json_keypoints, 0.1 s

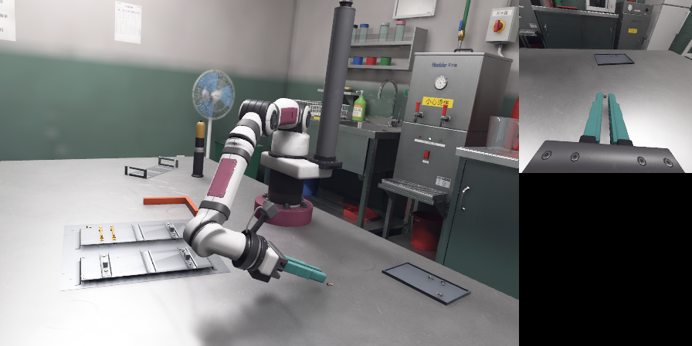R 194 359 27, -90 22 -37, 24 97 -1, 10. Camera 711 862 376, -57 -79 -22, -82 56 10
{"arm": {"points": [302.1, 331.9, 71.5, 190.4, 344.2, 26.8, 197.7, 373.3, 26.6]}}

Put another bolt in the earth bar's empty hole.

{"arm": {"points": [300.2, 331.2, 70.5, 188.5, 344.0, 25.8, 196.0, 373.1, 25.6]}}
